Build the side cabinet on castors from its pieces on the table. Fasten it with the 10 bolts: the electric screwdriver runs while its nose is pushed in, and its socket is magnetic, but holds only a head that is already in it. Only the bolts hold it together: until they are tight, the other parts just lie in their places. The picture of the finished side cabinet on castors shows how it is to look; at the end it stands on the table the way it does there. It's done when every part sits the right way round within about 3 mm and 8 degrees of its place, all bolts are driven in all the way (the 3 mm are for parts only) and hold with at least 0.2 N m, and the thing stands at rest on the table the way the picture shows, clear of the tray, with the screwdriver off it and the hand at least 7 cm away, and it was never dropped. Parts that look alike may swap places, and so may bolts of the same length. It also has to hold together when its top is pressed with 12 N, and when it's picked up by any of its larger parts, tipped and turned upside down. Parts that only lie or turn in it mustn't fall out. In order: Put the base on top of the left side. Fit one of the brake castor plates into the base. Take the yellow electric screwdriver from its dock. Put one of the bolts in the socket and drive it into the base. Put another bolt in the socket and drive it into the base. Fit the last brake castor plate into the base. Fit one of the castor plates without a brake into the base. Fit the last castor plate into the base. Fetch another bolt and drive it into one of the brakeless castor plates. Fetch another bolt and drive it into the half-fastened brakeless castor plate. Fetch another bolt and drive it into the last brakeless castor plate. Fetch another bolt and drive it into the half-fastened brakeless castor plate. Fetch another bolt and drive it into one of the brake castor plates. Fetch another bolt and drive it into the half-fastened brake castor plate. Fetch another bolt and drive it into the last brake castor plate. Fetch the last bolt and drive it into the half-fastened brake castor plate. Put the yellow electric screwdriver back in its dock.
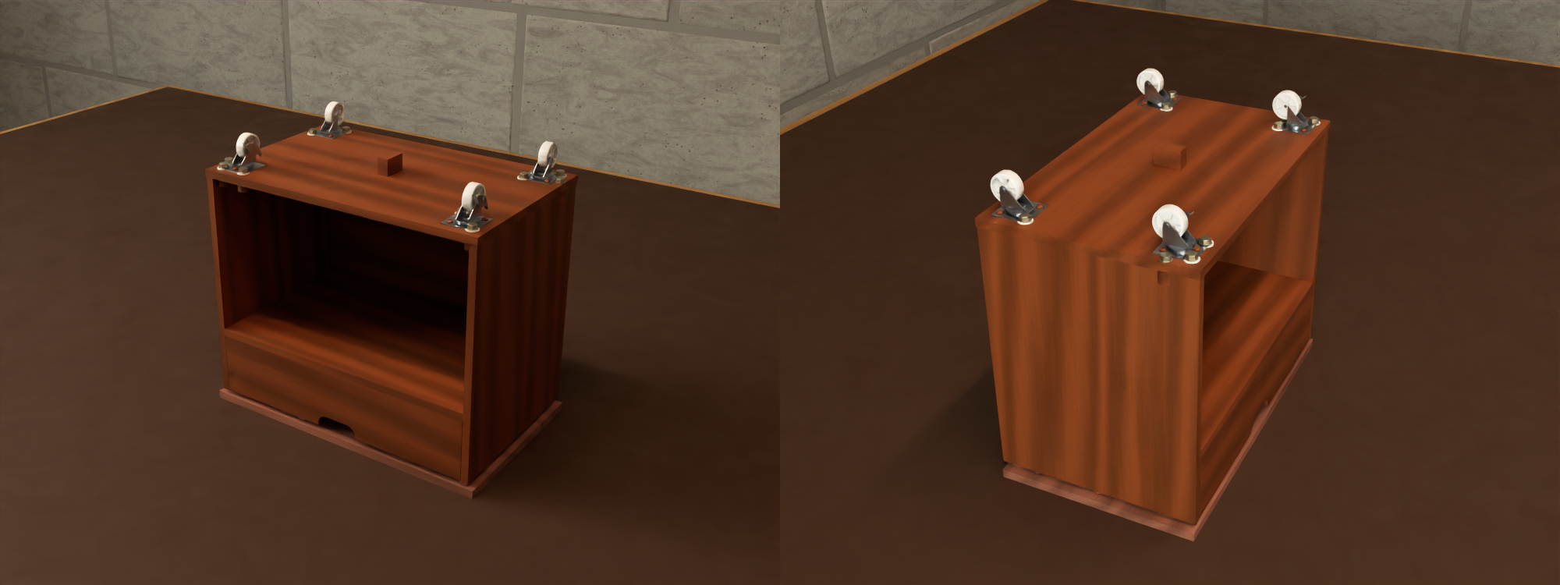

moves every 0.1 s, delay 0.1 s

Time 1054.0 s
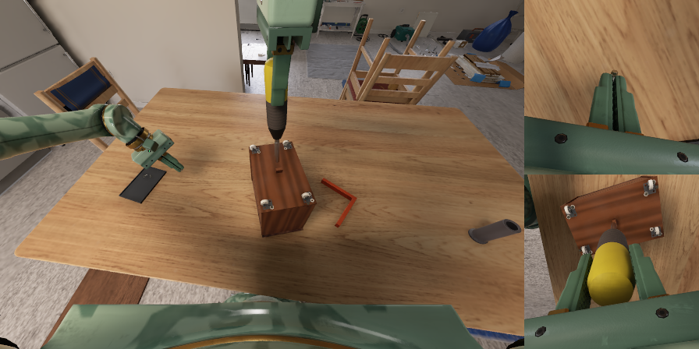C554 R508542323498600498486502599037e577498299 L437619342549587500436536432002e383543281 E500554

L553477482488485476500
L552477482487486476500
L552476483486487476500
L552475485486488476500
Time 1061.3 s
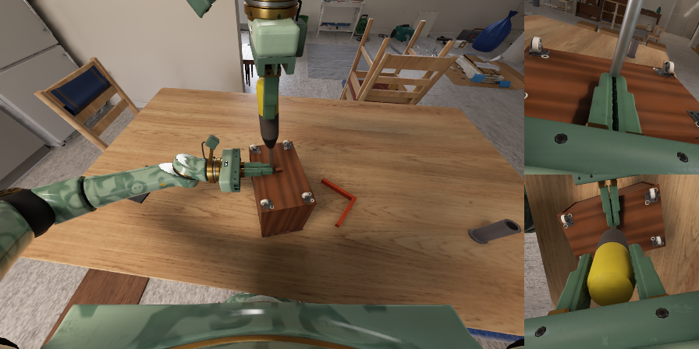C554 R505549323498600498486501599037e575502302 L510593324600503506506500400003e396575282 E500554

R500498500
hold
hold
hold
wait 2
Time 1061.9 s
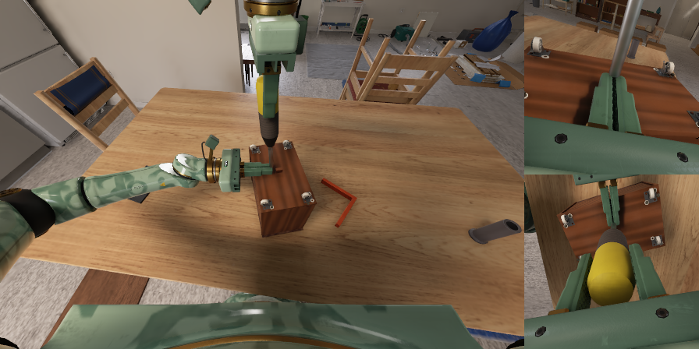C554 R505548323498600498486502599037e575502301 L510593324600503506506500400002e396575282 E500554

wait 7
L500499499500500500515
L500499499500500500508
hold
R500498499
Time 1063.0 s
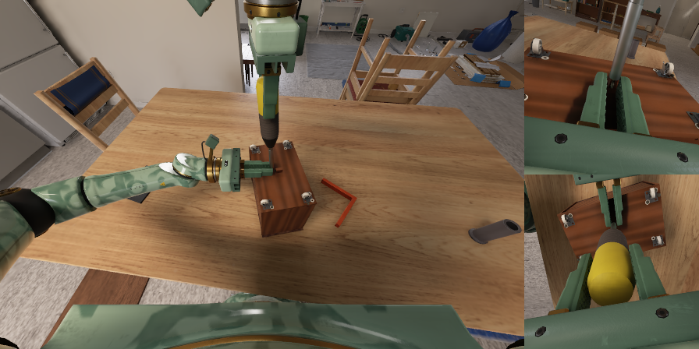C554 R505549323498600498486502599037e575502302 L510593324600503506506500400010e396575282 E500554

hold
hold
hold
R500495499
R500491499
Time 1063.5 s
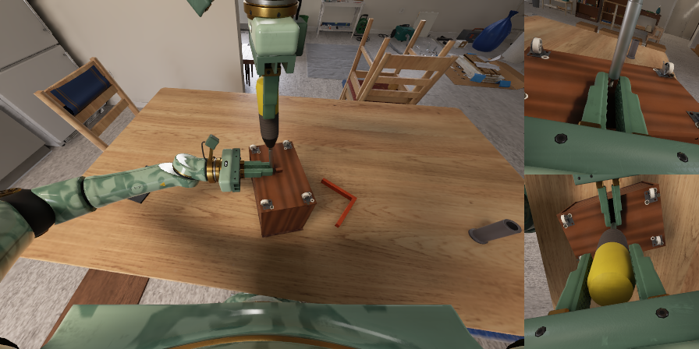C554 R505548323498600498486501599037e575502301 L510593324600503506506500400010e396575282 E500554

R504484500499500502500
R509479501499500505500
R516481511500500506500
R522488524500500505500
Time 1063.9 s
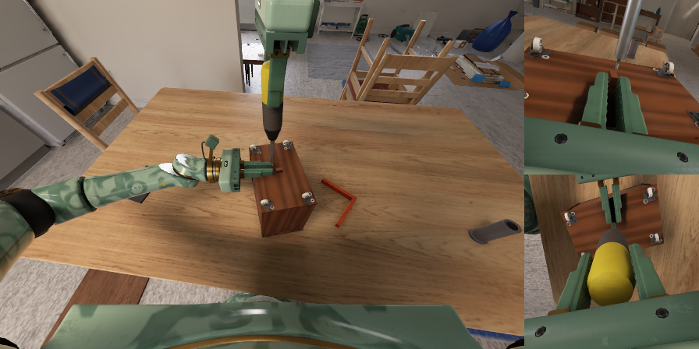C554 R507542324494600497486502599037e577500300 L510593324600503506506500400010e396575282 E500554

R524494535
R523498540 L500500500
R519503535
R515508527
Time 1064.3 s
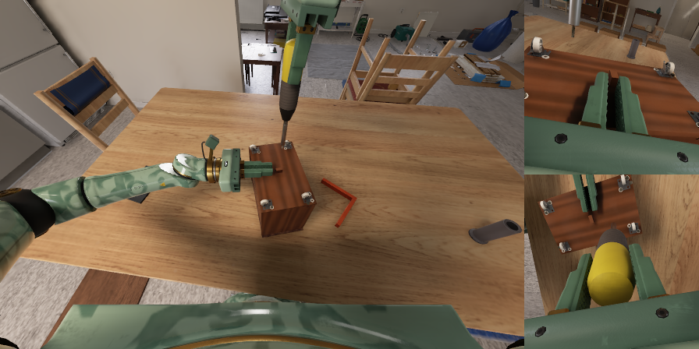C554 R516541339490599496486502599037e581501300 L510593324600503506506500400010e396575281 E500554

R510511516
R504511507
R500507501
hold
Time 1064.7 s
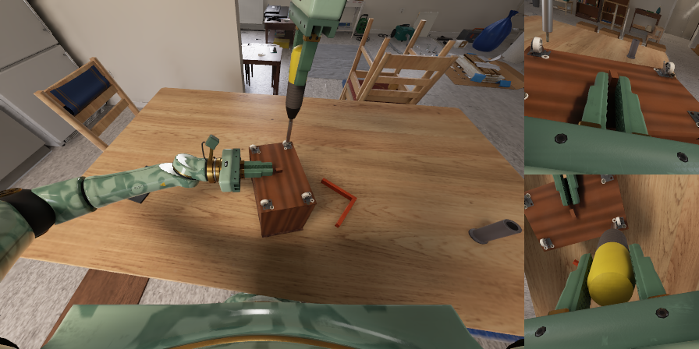C554 R520546345491600497486502599037e581504301 L510593324600503506506500400010e396575282 E500554

hold
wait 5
R500499499
R498501499
R497503498
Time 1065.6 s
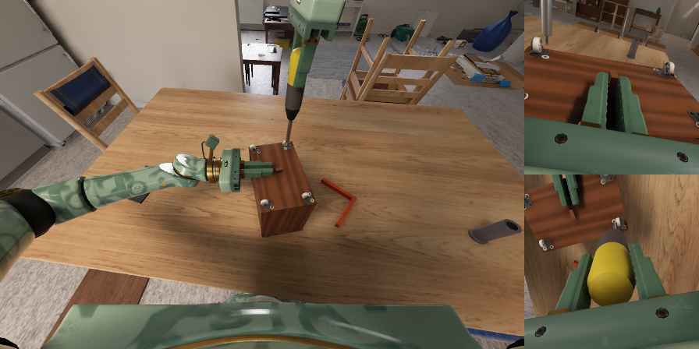C554 R519546345491600497486502599037e581504302 L510593324600503506506500400010e396575282 E500554

R497503498
R499502499
R501502500
R502502500
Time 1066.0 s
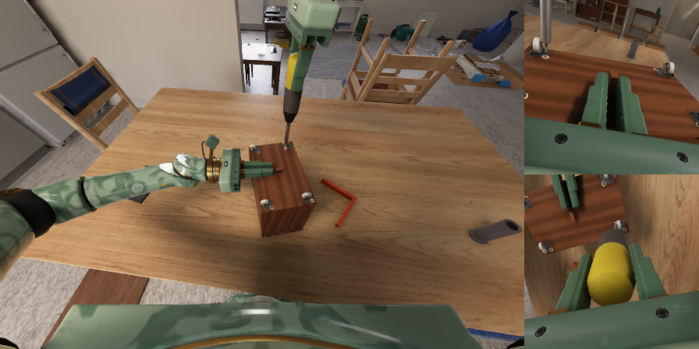C554 R518548345491600497486502599037e581505302 L510593324600503506506500400010e396575282 E500554

R501501500
hold
R500499500
hold
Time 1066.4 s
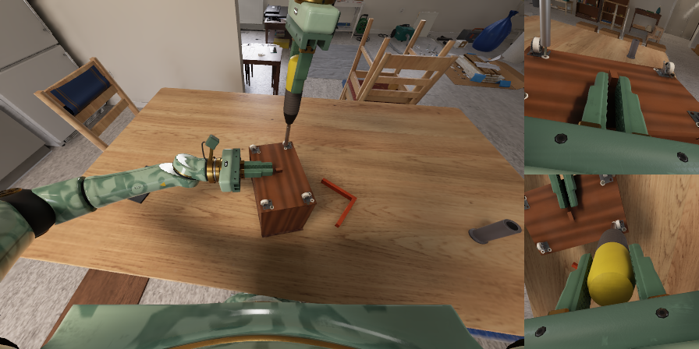C554 R519549345491600497486502599037e581506302 L510593324600503506506500400010e396575282 E500554

R500499500
R500500499
hold
R501501499
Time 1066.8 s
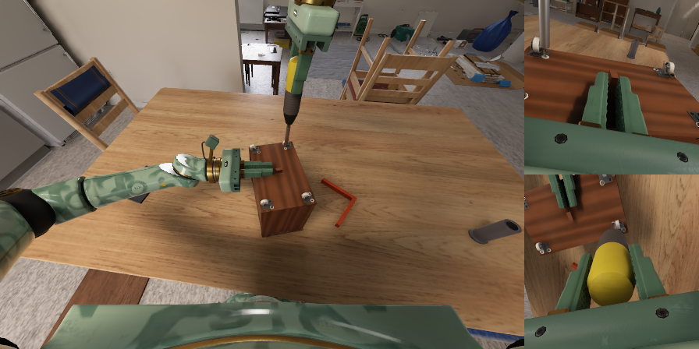C554 R519550345491600497486502599037e581506302 L510593324600503506506500400010e396575282 E500554

R501501499
R500502499
R500503498
R500504498
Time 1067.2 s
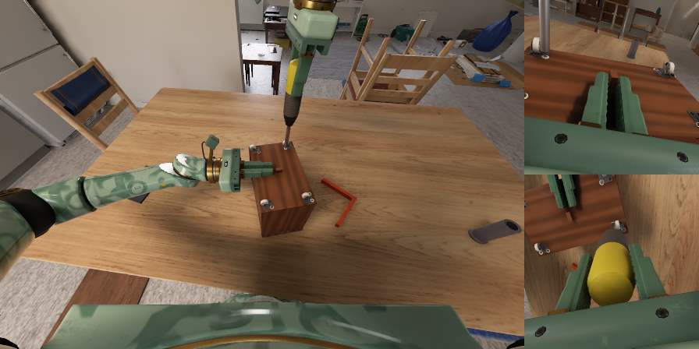C554 R519552345491600497486502599037e582507303 L510593324600503506506500400010e396575282 E500554

hold
R500498500
hold
hold
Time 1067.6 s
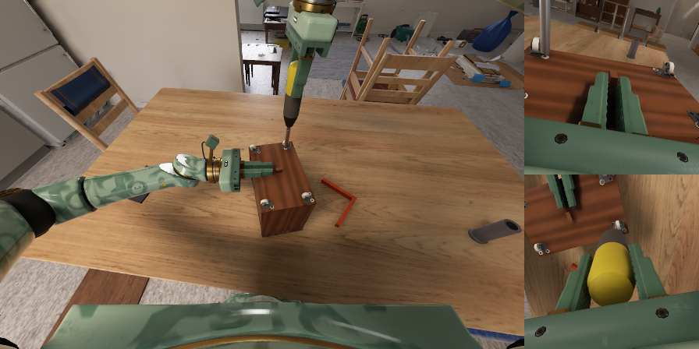C554 R519552345491600497486502599037e582507303 L510593324600503506506500400010e396575282 E500554

hold
hold
R500498499
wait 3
R499499499
hold
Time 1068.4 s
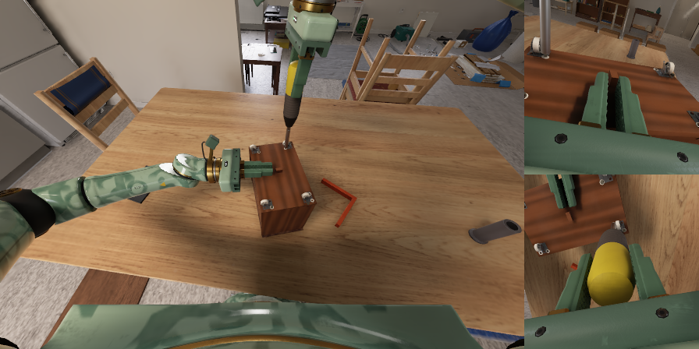C554 R519552345491600497486502599037e582507303 L510593324600503506506500400010e396575282 E500554

R497499499
R496499499
R498499497
R501499496
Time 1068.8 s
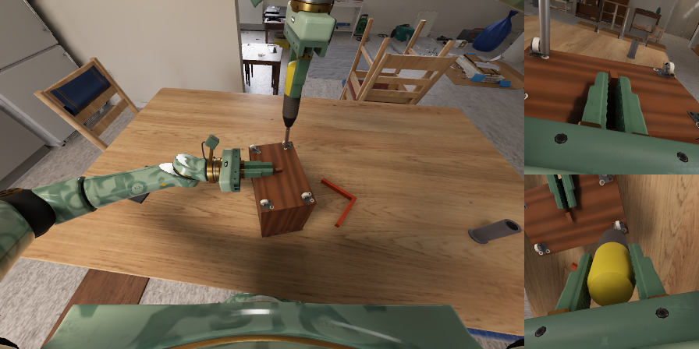C554 R518552345492600497486502599037e580507303 L510593324600503506506500400010e396575282 E500554

R504499498
R505499501
R502499502
R499500502
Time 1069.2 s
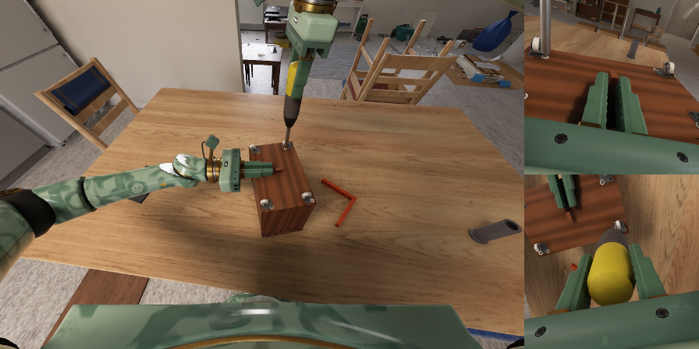C554 R519552345490599498486501599037e582507303 L510593324600503506506500400010e396575282 E500554

R497500500
R498500498501500500500
R500499497
R501499497
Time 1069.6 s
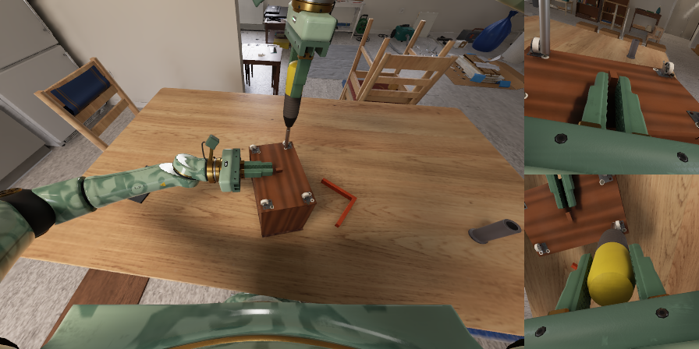C554 R519552345491600497486502599037e581507303 L510593324600503506506500400010e396575282 E500554

R501499499
R501500500
hold
R500501499
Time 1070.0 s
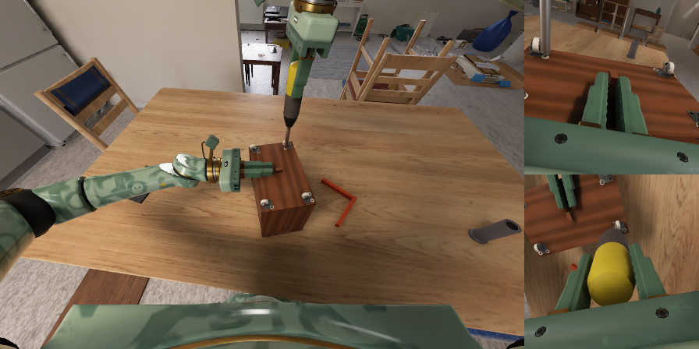C554 R519552345490600498486501599037e582507303 L510593324600503506506500400010e396575282 E500554

R500502499
R499503499
R499502500
hold
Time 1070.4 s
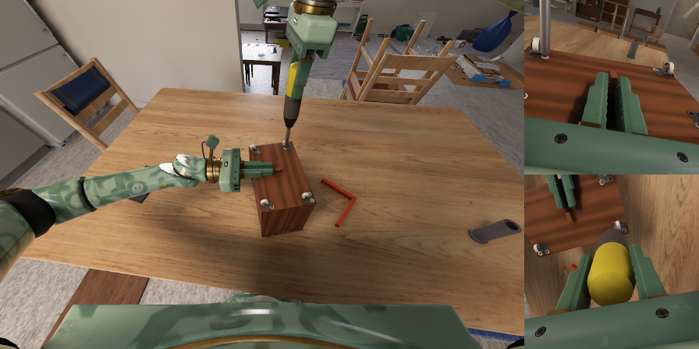C554 R519552345491600498486501599037e582508303 L510593324600503506506500400010e396575282 E500554

hold
R500502500
hold
hold
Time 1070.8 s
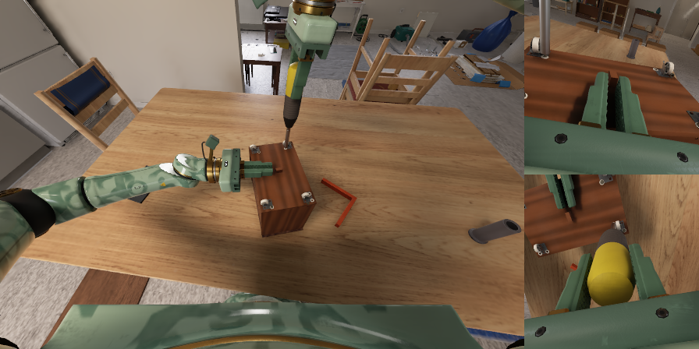C554 R519553345491600497486501599037e582508303 L510593324600503506506500400010e396575282 E500554

hold
hold
hold
R500501499
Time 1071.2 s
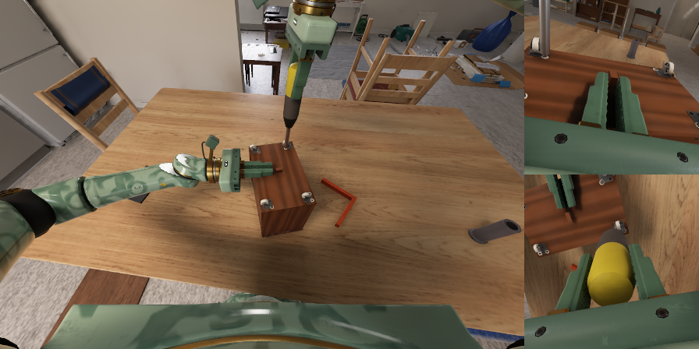C554 R519553345491600497486501599037e582508303 L510593324600503506506500400010e396575282 E500554

hold
hold
hold
hold
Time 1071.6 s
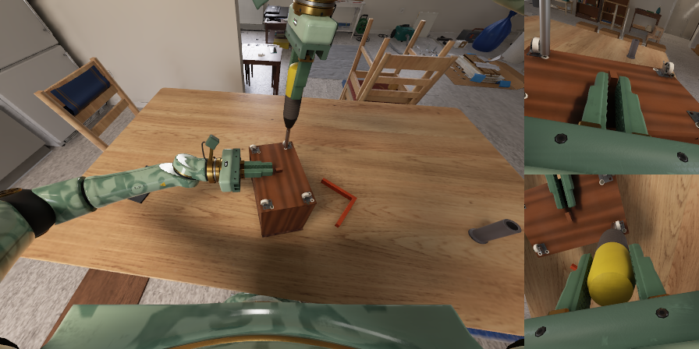C554 R519553345491600498486501599037e582508303 L510593324600503506506500400010e396575282 E500554

R500502500
hold
hold
hold
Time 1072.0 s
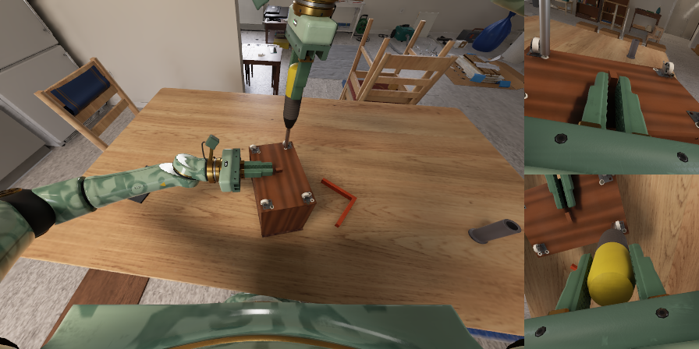C554 R519553345490600497486501599037e582508303 L510593324600503506506500400010e396575282 E500554

R500501499
hold
R501502499
hold
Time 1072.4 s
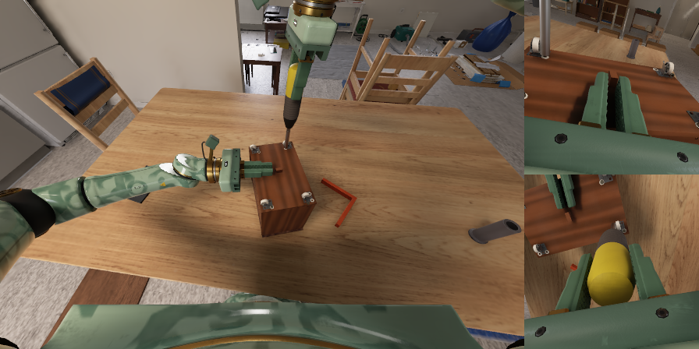C554 R519553345490600498486501599037e582508303 L510593324600503506506500400010e396575282 E500554

hold
R499501500
hold
hold
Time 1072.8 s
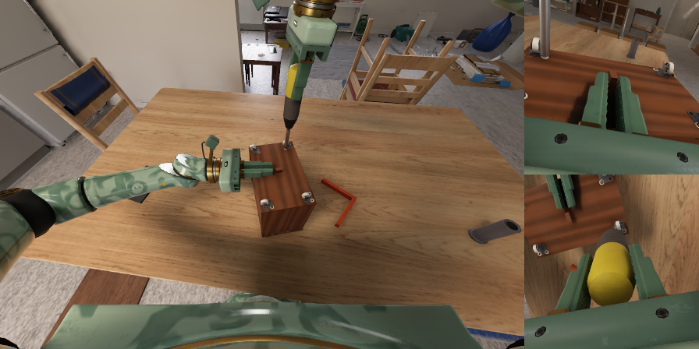C554 R519553345490600497486501599037e582508303 L510593324600503506506500400010e396575282 E500554

R500501499
hold
hold
R500502500
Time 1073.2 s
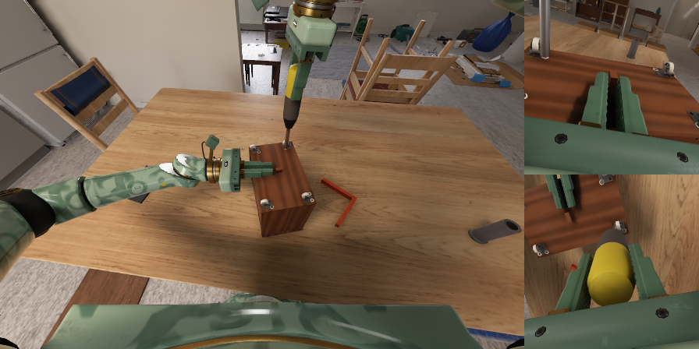C554 R519553345490600498486501599037e582508303 L510593324600503506506500400010e396575282 E500554

hold
hold
hold
hold
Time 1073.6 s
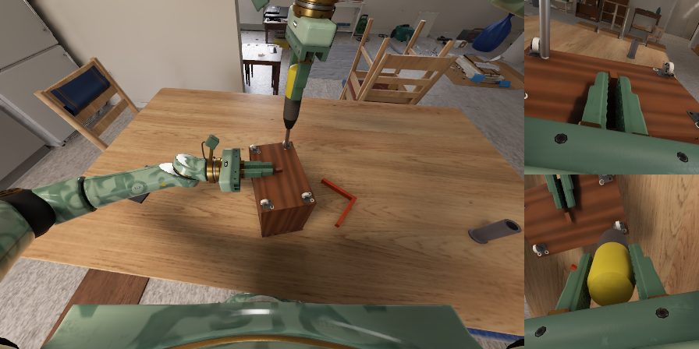C554 R519553345490600497486501599037e582508303 L510593324600503506506500400010e396575282 E500554

hold
hold
hold
R499502500
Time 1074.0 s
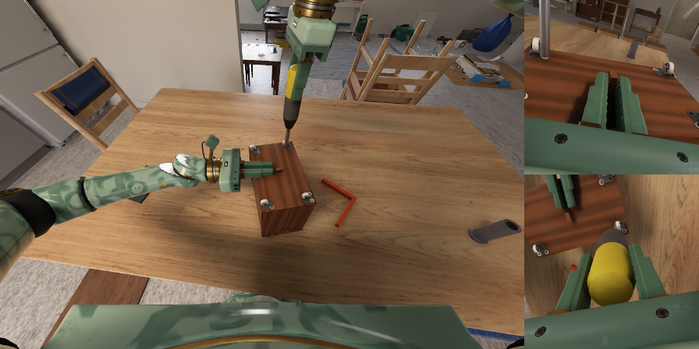C554 R519553345490600497486501599037e582508303 L510593324600503506506500400010e396575282 E500554

hold
R500501500
R500501500
hold
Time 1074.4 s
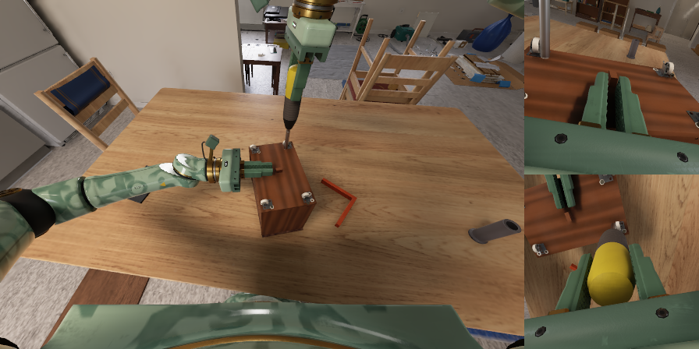C554 R519553345491600497485501599037e582508303 L510593324600503506506500400010e396575282 E500554

hold
hold
hold
hold
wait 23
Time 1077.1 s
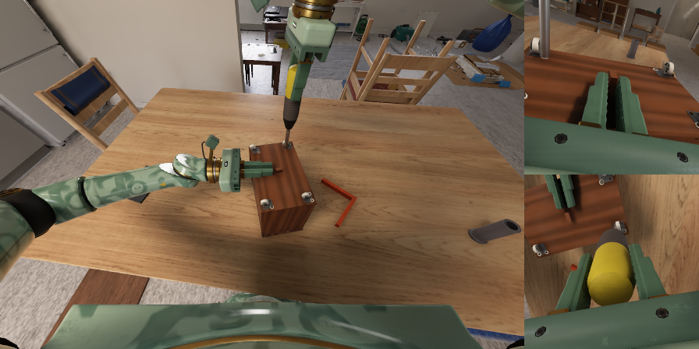C554 R519554345491600497486501599037e582508303 L510593324600503506506500400010e396575282 E500554

hold
hold
hold
hold
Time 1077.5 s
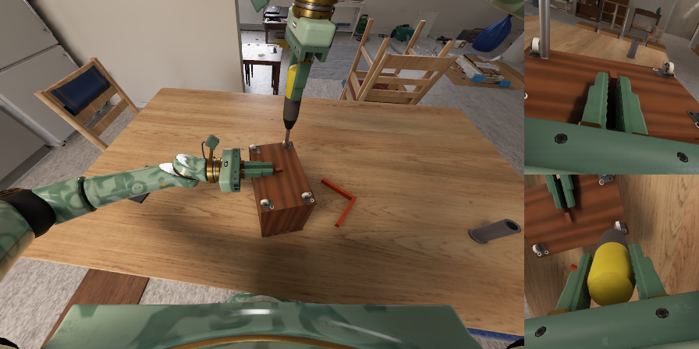C554 R519554345491600497486501599037e582508303 L510593324600503506506500400010e396575282 E500554

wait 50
R500497500
R499493500
R500489499
R500481498
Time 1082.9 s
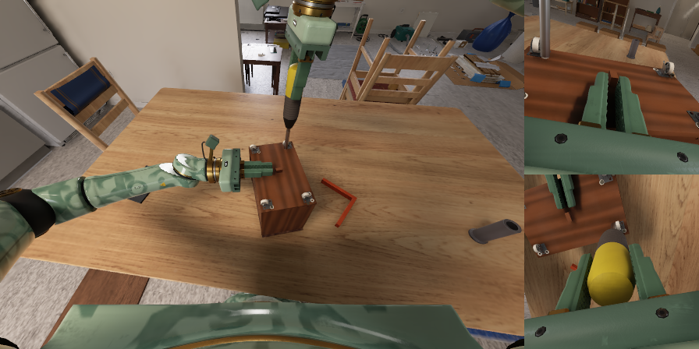C554 R519553345491600497486502599037e582508303 L510593324600503506506500400010e396575282 E500554

R499474496
R496473493
R491480485501500498500
R486489476501500497500 L499499499
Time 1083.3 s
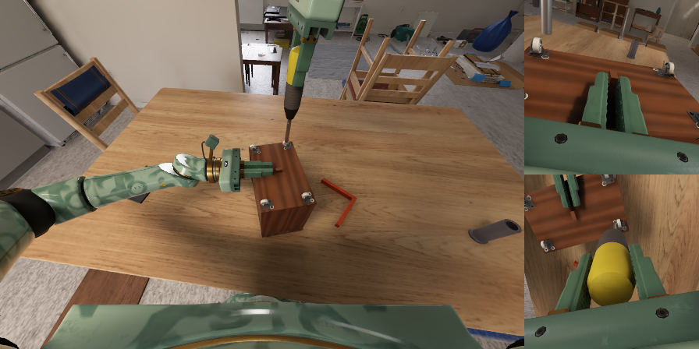C554 R518544344490599497486501599037e580503301 L510593324600503506506500400010e396575282 E500554

R484494470500500497500 L495496499
R485496468500500497500 L487491499
R485498469500500497500 L477486498497500501500
R486499471500500497500 L470486499492499502500
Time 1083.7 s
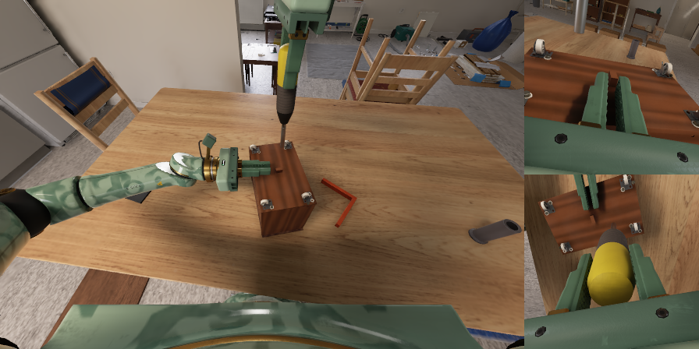C554 R512542331495600499486501599037e578499299 L507591323600503506507500400010e392572280 E500554

R489499477 L471494502484498504500
R493499485500500499500 L475503506477497507500
R498499493500500499500 L479508507473497508500
L478510507472496508500
